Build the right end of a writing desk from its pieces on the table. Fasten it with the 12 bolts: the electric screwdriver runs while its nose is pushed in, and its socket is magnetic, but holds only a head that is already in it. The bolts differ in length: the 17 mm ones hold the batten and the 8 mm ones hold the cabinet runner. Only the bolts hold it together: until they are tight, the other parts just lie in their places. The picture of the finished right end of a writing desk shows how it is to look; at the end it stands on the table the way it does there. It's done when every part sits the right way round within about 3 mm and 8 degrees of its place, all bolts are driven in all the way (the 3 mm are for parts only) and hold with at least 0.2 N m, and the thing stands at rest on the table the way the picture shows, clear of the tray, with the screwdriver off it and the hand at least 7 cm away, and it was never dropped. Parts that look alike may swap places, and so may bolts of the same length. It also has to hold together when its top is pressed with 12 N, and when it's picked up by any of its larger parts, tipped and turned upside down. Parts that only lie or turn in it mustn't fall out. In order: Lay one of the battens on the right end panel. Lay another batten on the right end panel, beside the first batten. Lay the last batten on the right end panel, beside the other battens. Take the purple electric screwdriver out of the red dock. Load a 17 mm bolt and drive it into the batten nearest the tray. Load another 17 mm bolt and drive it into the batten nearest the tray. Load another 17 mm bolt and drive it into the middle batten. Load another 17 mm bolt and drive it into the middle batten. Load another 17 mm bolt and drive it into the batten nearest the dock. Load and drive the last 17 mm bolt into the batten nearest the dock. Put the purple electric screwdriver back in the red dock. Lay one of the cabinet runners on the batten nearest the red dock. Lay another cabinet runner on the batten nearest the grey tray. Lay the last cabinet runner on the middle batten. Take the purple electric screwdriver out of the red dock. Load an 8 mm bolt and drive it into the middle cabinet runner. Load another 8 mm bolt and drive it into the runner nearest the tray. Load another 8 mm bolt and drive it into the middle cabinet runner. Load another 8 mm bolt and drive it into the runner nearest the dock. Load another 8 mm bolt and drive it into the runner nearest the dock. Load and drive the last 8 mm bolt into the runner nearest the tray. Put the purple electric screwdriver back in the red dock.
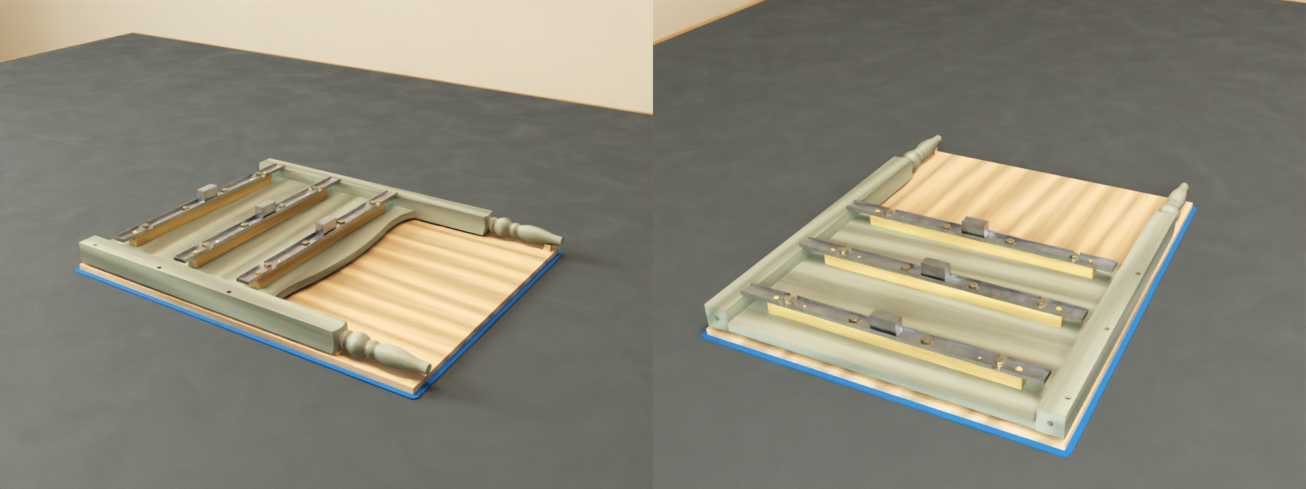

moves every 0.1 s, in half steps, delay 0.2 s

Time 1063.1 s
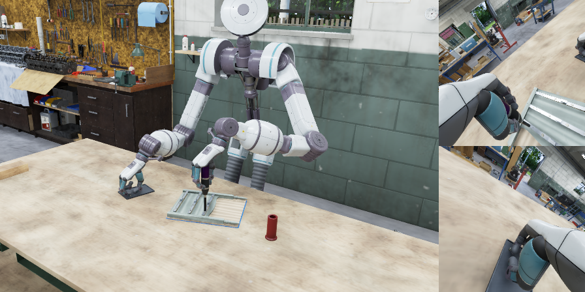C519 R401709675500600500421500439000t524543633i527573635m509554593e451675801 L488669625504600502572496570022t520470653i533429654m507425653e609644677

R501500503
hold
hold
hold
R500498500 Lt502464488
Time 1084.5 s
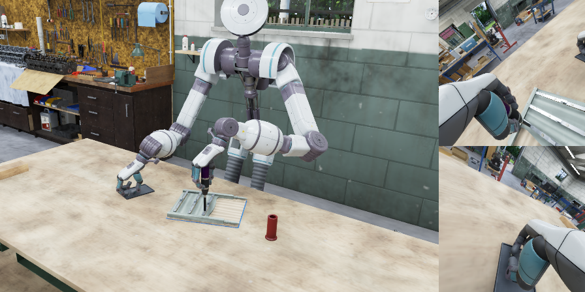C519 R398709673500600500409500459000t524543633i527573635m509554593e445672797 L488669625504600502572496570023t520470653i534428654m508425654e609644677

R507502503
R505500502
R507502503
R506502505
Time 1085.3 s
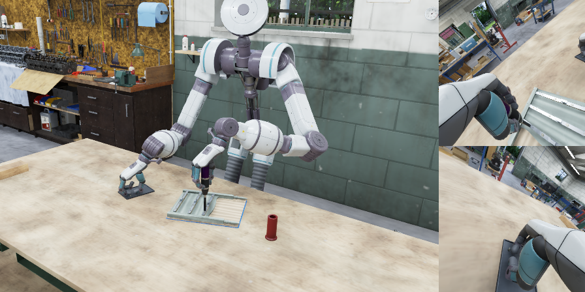C519 R401709674499600500409500459000t524543633i527573635m509554593e447673798 L488669625504600502572496570023t520470653i534428654m508425654e609644677

hold
hold
R500492500
R500486500
R500486500
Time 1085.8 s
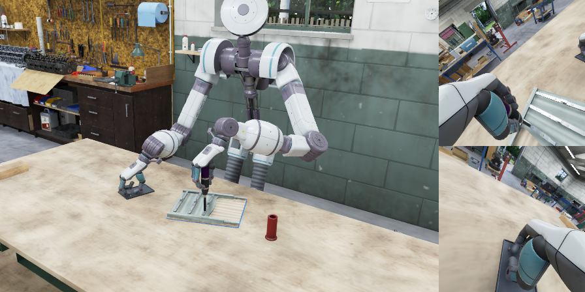C519 R401709674500600500409500459000t524543633i527573635m509554593e447673798 L488669625504600502572496570023t520470653i534428654m508425654e609644677

hold
hold
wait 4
R499500502500504500500
R500500504500510500500
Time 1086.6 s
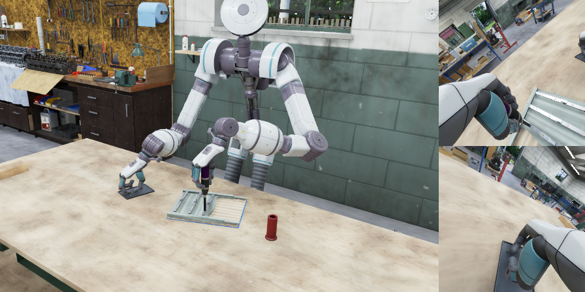C519 R401707674500600500409500459000t524543633i527573635m509554593e447673798 L488669625504600502572496570023t520470653i534428654m508425654e609644677

R500498509500520500500
R498498514500532500500e512502483
R496498518500544500500e496494480
R496496523502552501500
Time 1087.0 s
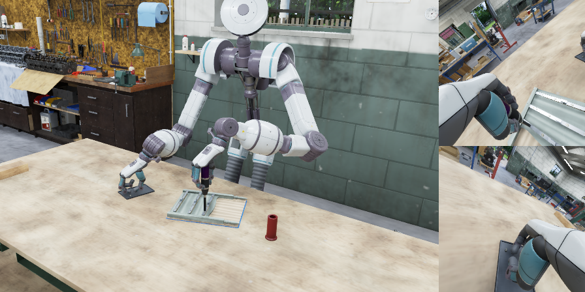C519 R401707676500600500405500469000t524543633i527573635m509554593e448673797 L487669625504600502572496570023t520470653i534428654m508425654e609644677

R496494523502552501500e518498464
R498494519502546501500
R498496514502536501500
R498498510502526501500
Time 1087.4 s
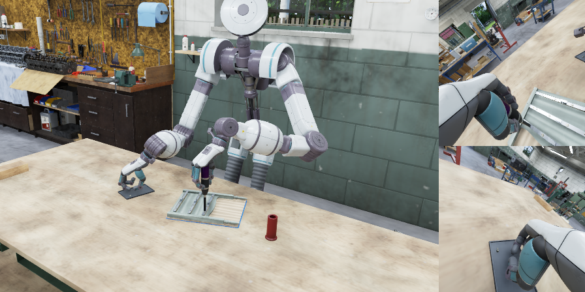C519 R400706681500600499400500508000t524543633i527573635m509554593e452673790 L487669625504600502572496570023t520470653i534428654m508425654e609645677

R498500505502514501500
hold
Lt503464488
hold
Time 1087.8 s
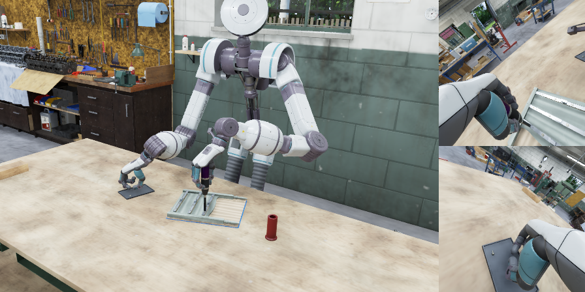C519 R400706682500600500402500520000t524543633i527573635m509554593e454673787 L487669625504600502572496570023t520470653i534428654m508425654e609645677

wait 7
Li498513495
hold
hold
Li497512495
Lm499521489
hold
hold
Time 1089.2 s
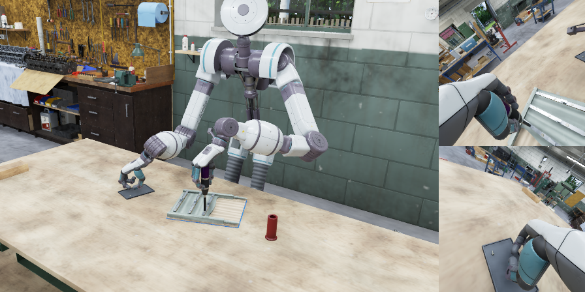C519 R400706682499600500402499520000t524543633i527573635m509554593e454673787 L488669625504600502572496570023t520470653i535429654m509425654e609645677

hold
R501498498500506500500 Li496511496
R501500492500514500500
R503500484500522500500
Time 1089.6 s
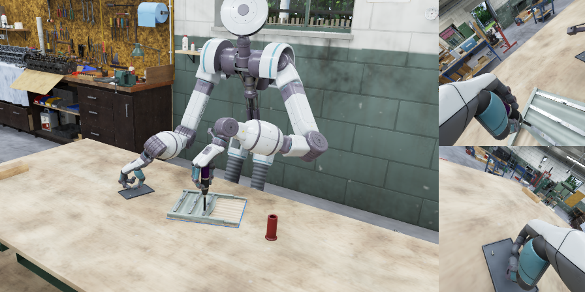C519 R400706682499600500402499520000t524543633i527573635m509554593e454673786 L488669625504600502572496570023t520470653i535429654m511425654e609645677

R503502479500528500500 Lt504463488
R501502478500532500500
R502502477500534500500
R501500474502534501500 Li497512495
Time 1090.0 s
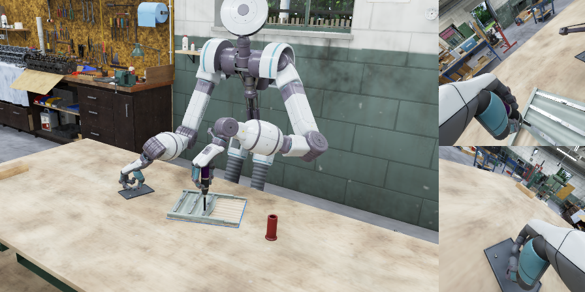C519 R400706679500600500406500534000t524543633i527573635m509554593e457671780 L488669625504600502572496570023t520470653i534429654m511425654e609645677

R500500476502534501500e508470438
R502502477500534500500e496466446
R504502477500534500500e487464452
R502502481500528500500e483468459
